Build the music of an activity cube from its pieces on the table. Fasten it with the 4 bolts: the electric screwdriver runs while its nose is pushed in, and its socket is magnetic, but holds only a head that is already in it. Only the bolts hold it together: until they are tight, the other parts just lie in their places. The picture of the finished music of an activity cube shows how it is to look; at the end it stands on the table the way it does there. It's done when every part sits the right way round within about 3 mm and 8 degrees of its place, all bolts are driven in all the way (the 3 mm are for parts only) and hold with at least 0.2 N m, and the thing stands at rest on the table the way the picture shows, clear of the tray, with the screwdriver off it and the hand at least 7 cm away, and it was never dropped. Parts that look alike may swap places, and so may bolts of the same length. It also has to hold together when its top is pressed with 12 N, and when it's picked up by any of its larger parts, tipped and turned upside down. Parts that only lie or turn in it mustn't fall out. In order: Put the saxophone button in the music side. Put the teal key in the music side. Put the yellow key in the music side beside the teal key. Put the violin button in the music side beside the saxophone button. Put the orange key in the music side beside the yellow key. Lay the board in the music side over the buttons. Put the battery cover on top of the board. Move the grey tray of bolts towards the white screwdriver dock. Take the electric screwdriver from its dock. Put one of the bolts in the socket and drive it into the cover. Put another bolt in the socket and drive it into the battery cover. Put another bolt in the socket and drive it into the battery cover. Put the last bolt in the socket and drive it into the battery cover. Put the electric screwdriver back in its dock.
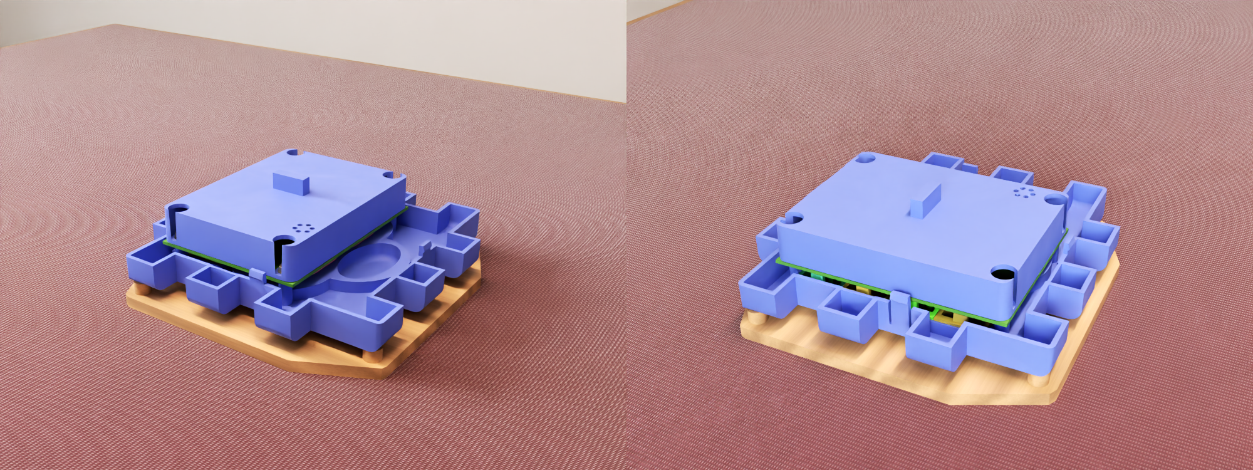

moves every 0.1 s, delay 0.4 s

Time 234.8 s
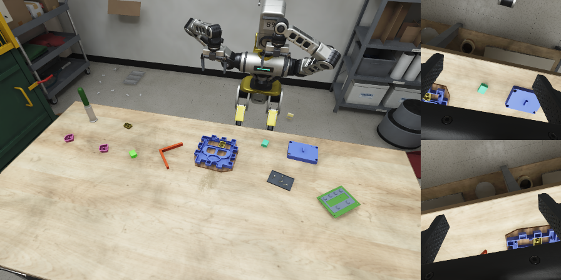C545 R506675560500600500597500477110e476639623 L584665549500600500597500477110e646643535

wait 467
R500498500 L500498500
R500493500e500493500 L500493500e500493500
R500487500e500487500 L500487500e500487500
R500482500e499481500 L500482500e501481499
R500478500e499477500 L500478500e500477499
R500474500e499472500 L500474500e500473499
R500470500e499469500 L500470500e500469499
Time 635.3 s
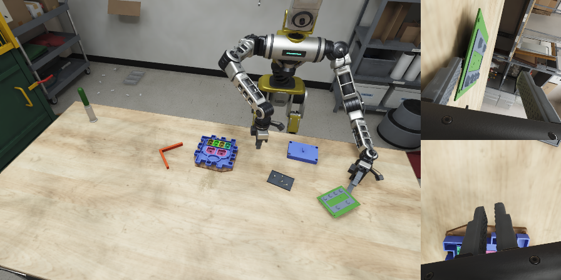C545 R558716455501600500501500400012e523636513 L656732404437516424490401488069e690700515

L500500499501500499500
L499500499501500496500
L499500499500500494485
L498501500500500494500
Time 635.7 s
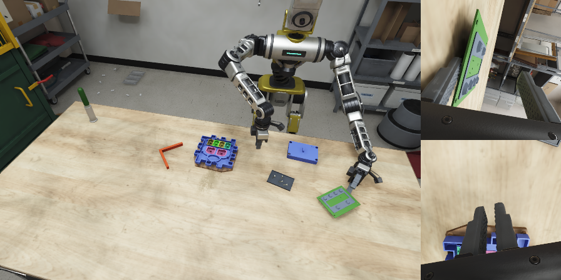C545 R558716455501600500501500400012e523636513 L654732402437516424490401488069e686698511

L498500500500500494472
L499500501501500494500
L499500501501501493483
L499500500500501493500
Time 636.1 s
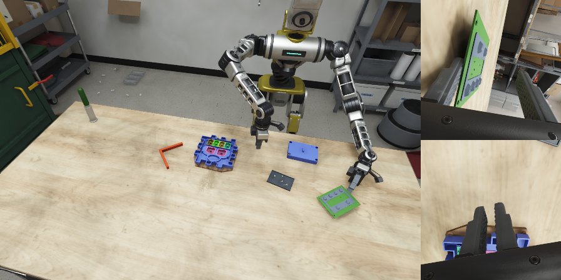C545 R558716455501600500501500400012e523636513 L653733401438521424483402487054e688698512

L499499499500500495500
hold
hold
hold
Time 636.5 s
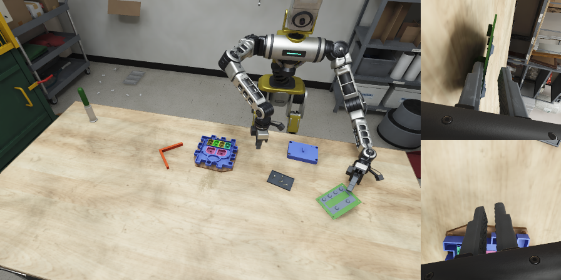C545 R558716455501600500501500400012e523636513 L653733402440527425474404487019e690697512

L500500500500500500489
hold
hold
hold
L501500500500500500493
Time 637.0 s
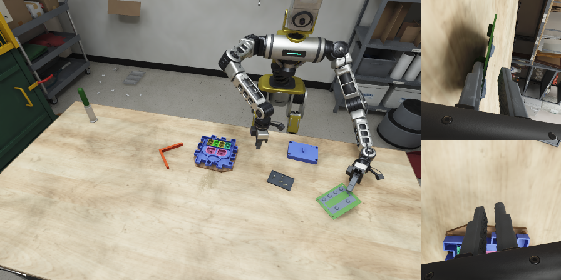C545 R558716455501600500501500400012e523636513 L653733401441529425471405487019e691697512

hold
hold
L500500500
hold
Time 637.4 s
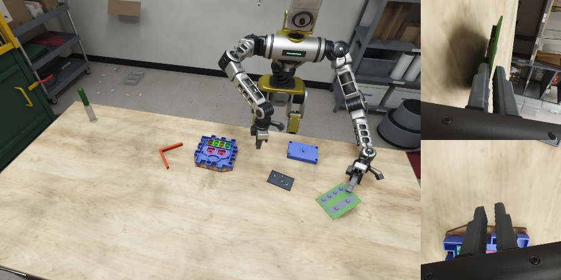C545 R558716455501600500501500400012e523636513 L653733401441529425471405487003e691697512

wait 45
R500500500500500500540
R502499501499501500540 L500499500
R506497503497502499526 L500497500
R510493505494503499500 L500491500
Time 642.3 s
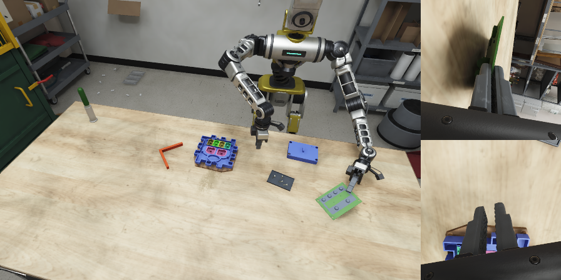C545 R558716455501600500501500400012e523636513 L653733401441529425471405487003e691697512

R514490507492505499500 L500486500
R519487508490507498500 L499479502501501501500
R522487509489508496500 L498474504504501502500
R523486511489507496500 L496473509510502504500
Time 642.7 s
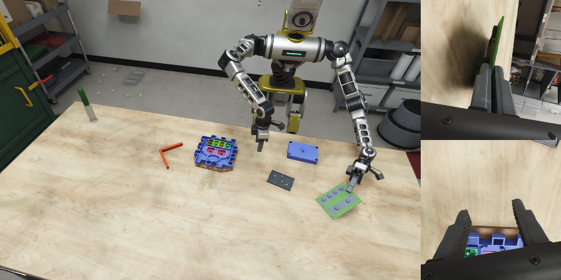C545 R560715456501600496499496400053e522633515 L653732401441529425471405486003e693696512

R524485512490507497500 L493475512516503506500e524477496
R524485511491507497500 L491479516522503508500
R524486509491506496500 L488482519526503509500
R523486509491505496500 L487482521528502508500
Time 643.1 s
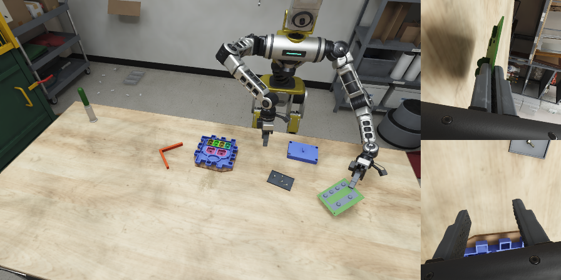C545 R568710460504598481489481402053e520626518 L652722403440531427472406482003e702690512

R523486509491506496500 L485481521529501507500
R525486510491506496500e512485500 L484482523530500505500
R526486510491505496500 L484483526530500504500
R525485510491506496500 L484482527529499503500
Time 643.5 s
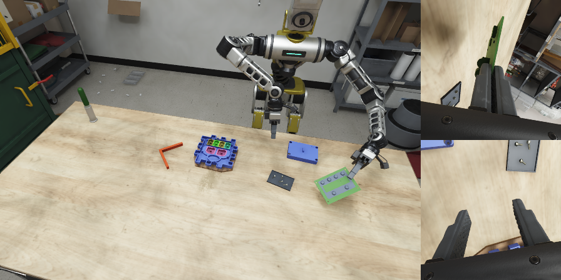C545 R579703464506594466478468408053e522619519 L648714410432547443481414452003e709680509

R525486509491506495500 L484482528529498501500
R526487508490506494500 L483483528530498500500
R526488506489506493500 L484485528530497499500
R525489505488507493500 L484487528529496497500
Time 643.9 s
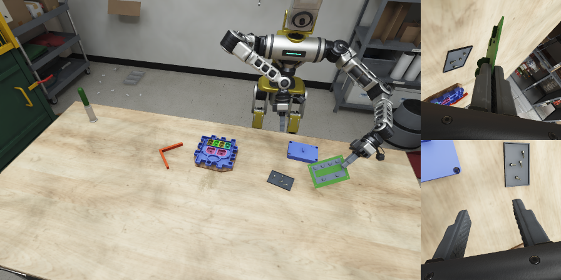C545 R588698468508589454470458414053e526615519 L642707419429561464486438423003e709673505

R524491504488507493500e521501492 L482487529529497495500
R521493501488506492500 L483488528529496493500
R516496497489506492500 L485489526528496492500
R511498496491504494500 L487492523527496490500
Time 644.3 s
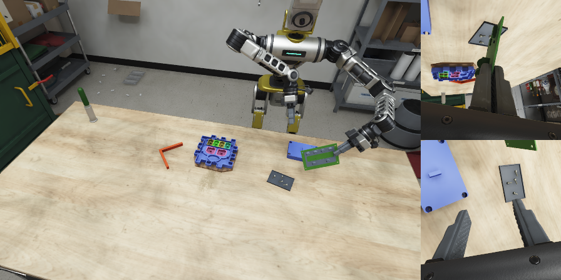C545 R601691472510578438457448426053e534613516 L634699433431572495490483402003e705665499

R507499497494502496500 L489495521526496489500
R503500499 L490498519524496488500
L492500517521496489500
L494502512516497491500
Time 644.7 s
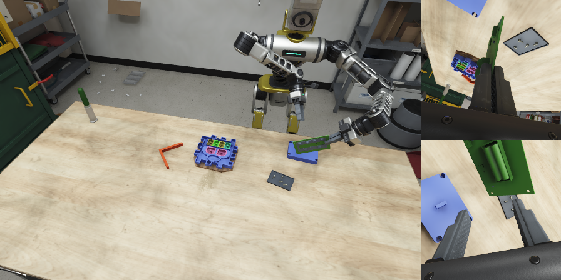C545 R608689472512566426446442439053e540615513 L628694444437575520495521402003e699661495

L495503507510498494500
hold
L499501501501500500500
L500500500
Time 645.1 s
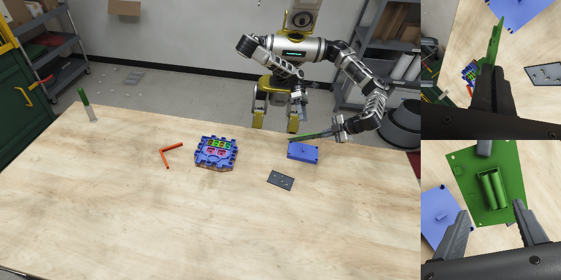C545 R610688471513562423442441443053e542617512 L623693453450573545509557418003e687658490

hold
hold
hold
hold
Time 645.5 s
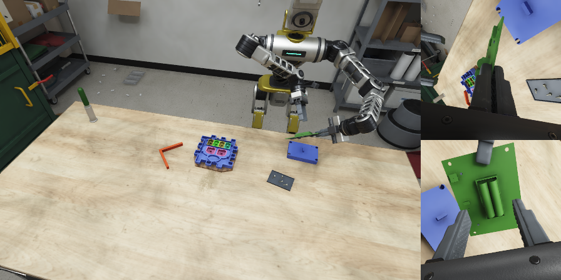C545 R610688471513562423442441443053e542617512 L622694454452573549512561422003e685658489

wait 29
R500500499
R499505496
R498512491
R498518485500501501500
R499522480e507514493
R501521479
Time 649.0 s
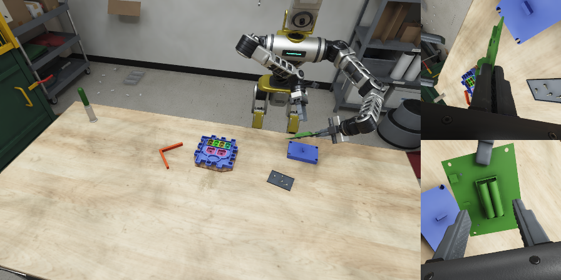C545 R610689470513562423442441443053e542618512 L622694454452572549512561422003e685659489

R502516482
R501510489
R501505494
hold
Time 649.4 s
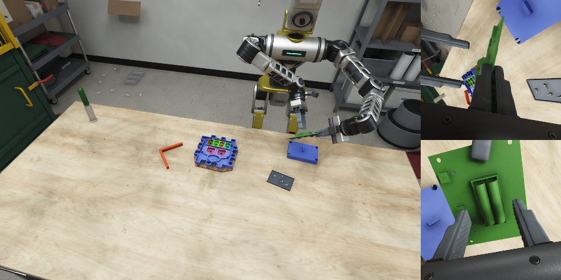C545 R610697463511562423443441444053e543622510 L622694454452572549512561422003e685658489

hold
R500500500501500500460
R500500500501500500460
R500500500500500500460
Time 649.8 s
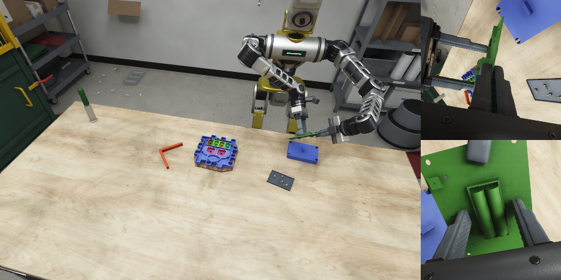C545 R610701459512562423443441444053e545626508 L622694454452572549512561422003e685658489

R500500500500500500490
R500500500500500500490
R500500500500500500490
hold
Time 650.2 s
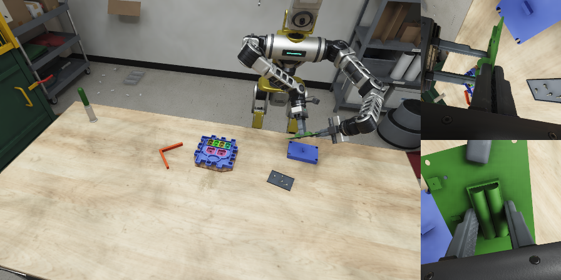C545 R610701459512563423442441443033e544626508 L622694454452572549512561422003e685658489

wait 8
L500500500500500500518
hold
L500500501
hold
hold
hold
L502499499
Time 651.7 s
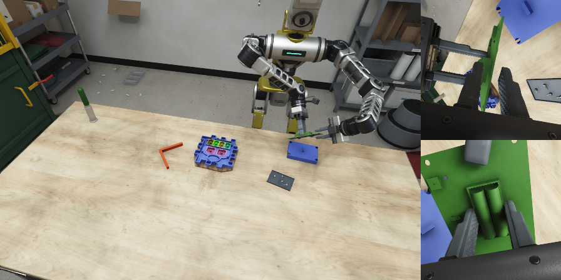C545 R610701459511563423442441443033e544626508 L622694454452572549512561422021e685658489

L504495497
L507489493
L510484488
L511483487
L509486491
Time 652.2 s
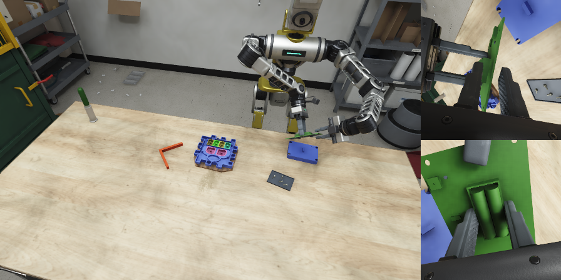C545 R610701459511563423443441443033e544626508 L623694454452572549512561422021e685658489

L506490495
hold
L500499499
hold
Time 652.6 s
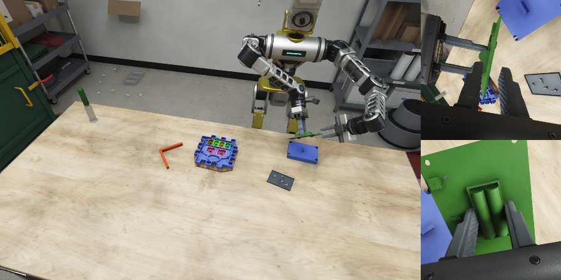C545 R610701459511563423443441443033e544626508 L627688450452572549512561422021e683654488

hold
hold
hold
hold
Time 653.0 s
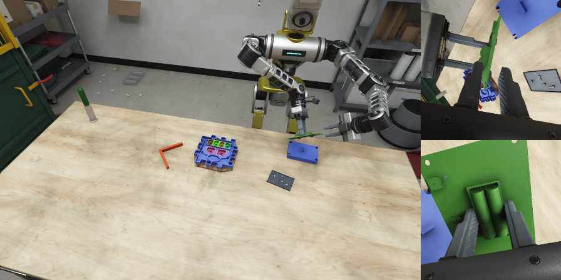C545 R610701459511563423443441443033e544626508 L628685448452572549512561422021e682652488

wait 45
R498500501500501499500
R494501501501503497500
R488502501504506494500
R480504502507511489500
R473505503509515484500e470506507
R469506504511519481500
R466506505512522481500
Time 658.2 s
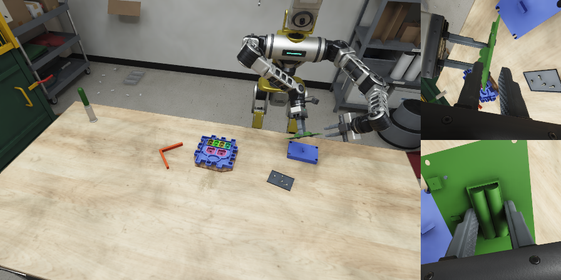C545 R609701459511563423440443444033e543627508 L628685448452572549512561422021e681652488

R464507506513523481500
R461507505512523481500e464508518
R458508505512524482500
R456508506512525484500
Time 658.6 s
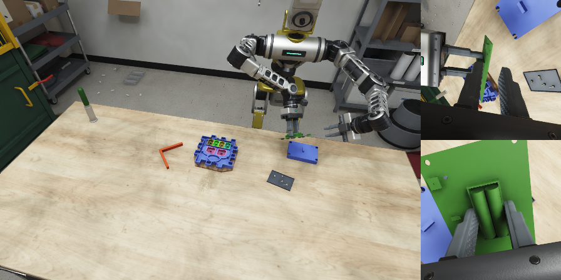C545 R598703460510571430419465454033e531630511 L628685448452572549512561422021e681652488

R455510507512526485500e469508523
R454511508512526485500
R452510507511527486500
R452508506511527488500e478505525
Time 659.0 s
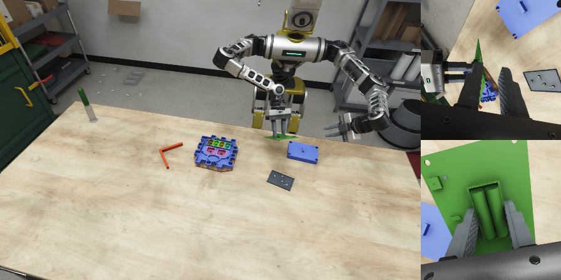C545 R579707463508582443401501488033e511635521 L628685448452572549512561422021e682652488

R453507506511527489500
R454507506511528489500
R454509506511529490500e487504517 L500499500
R456511506511529492500
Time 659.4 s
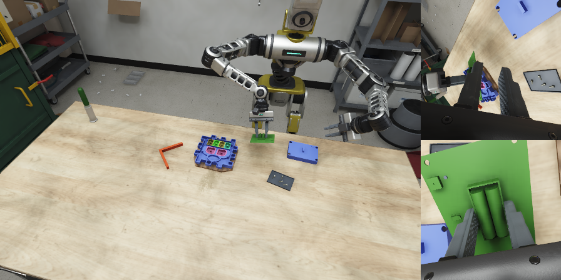C545 R561711466507588453405520524033e501638530 L628685448452572549512561422021e682652488

R459511505511529493500
R463511505511530494500
R466508504510530495500
R469509505510530496500
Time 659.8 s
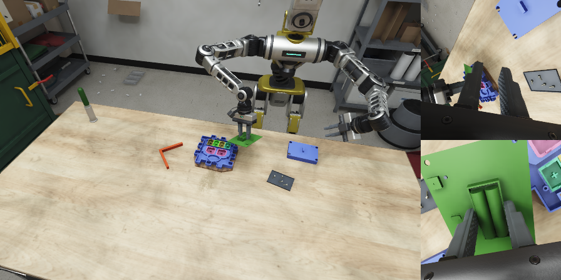C545 R541714469505594467429527565033e494640539 L628685448452572549512561422021e681652488

R472511505509530497500
R477513504509530498500e504502493
R481513504509528499500 Le498503499
R486510503507523500500
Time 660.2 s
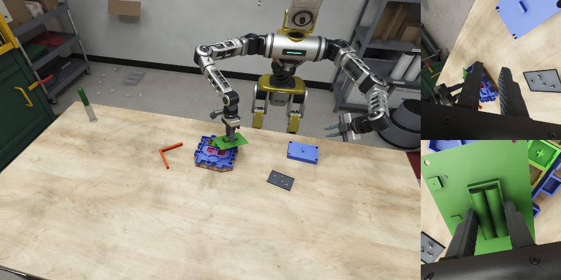C545 R522719471502598483473517595033e492643542 L628685448452572549512561422021e682652488

R491507502505515500500 L500501500501500500500
R496503501503509500500 L500499500
hold
R499500500
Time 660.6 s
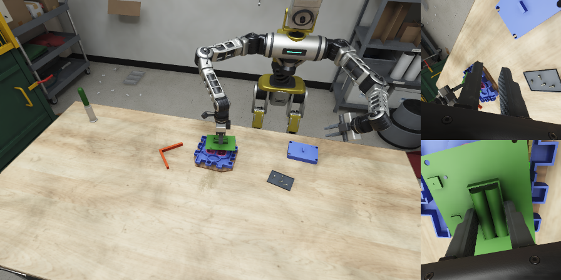C545 R513724473501600495512505599033e493644540 L628685448452572549512561422021e681652488

hold
hold
hold
hold
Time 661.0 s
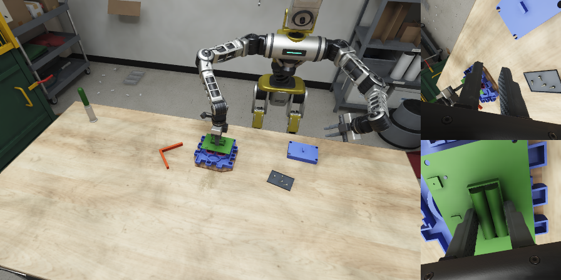C545 R511726473500600500528500596033e494645539 L628685448452572550512562422021e681653488

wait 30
R500500500
R500503500
R500507500
R499511501500501500500
R499512501
R500510501
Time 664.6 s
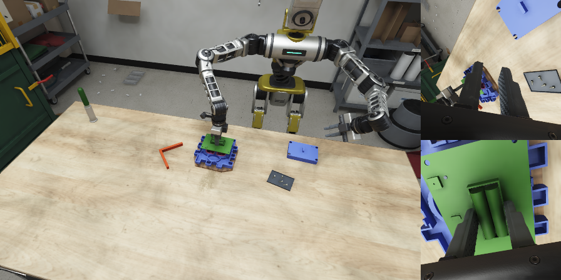C545 R511726473500600500528500596033e494645539 L628685448452572550512562422021e681653488

R500506500
hold
hold
hold
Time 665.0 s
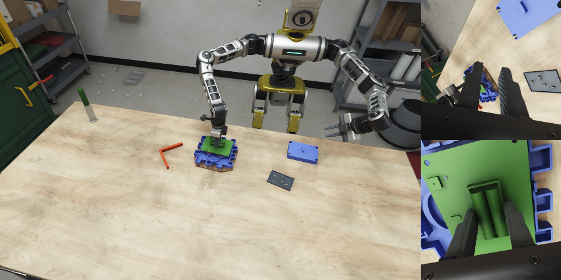C545 R511731473500600500529500596033e495647538 L628685448452572550512562422021e681653488

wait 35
R500500500499500499500
R500501500
R500502501
R500503500
R500504500
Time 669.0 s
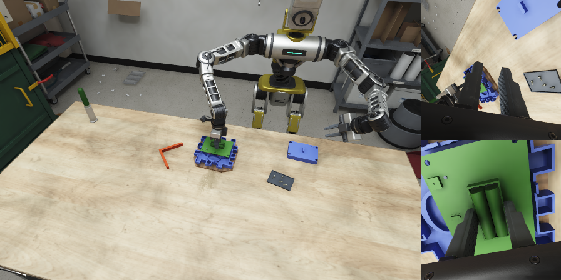C545 R511732473500600500529500596033e495648538 L628685448452572550512562422021e681653488

R500503500
R500502500
hold
hold
